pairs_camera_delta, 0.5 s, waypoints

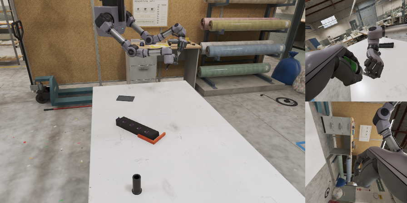R 224 -351 1951, 72 26 64, -38 -62 68, 0, tips 15 40 108, 21 51 110, 5 44 66, -12 41 59, -27 39 53. L 241 -467 1944, -23 97 10, -23 -16 96, 27, tips 14 -25 124, 22 -67 125, 5 -68 125, -12 -43 56, -28 -40 51. Base. Camera 831, 2 -89 -45

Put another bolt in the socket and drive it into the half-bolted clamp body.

R: position x=+0 y=-1 z=+0 grip=+1 thumb thumb_x=+1 thumb_y=+4 thumb_z=-2 index index_x=+0 index_y=-4 index_z=-3 middle middle_x=+0 middle_y=+0 middle_z=+0 little little_x=+0 little_y=+0 little_z=+0 | L: position x=+2 y=-1 z=-3 rotation rx=+4.2 ry=-20.4 rz=-0.7 grip=-15 thumb thumb_x=+4 thumb_y=-30 thumb_z=-10 index index_x=+0 index_y=+16 index_z=-5 middle middle_x=-1 middle_y=+16 middle_z=-7 ring ring_x=+0 ring_y=+1 ring_z=+0 little little_x=+0 little_y=+1 little_z=+1 | base forward=+0 left=+0 turn_left=+0.0
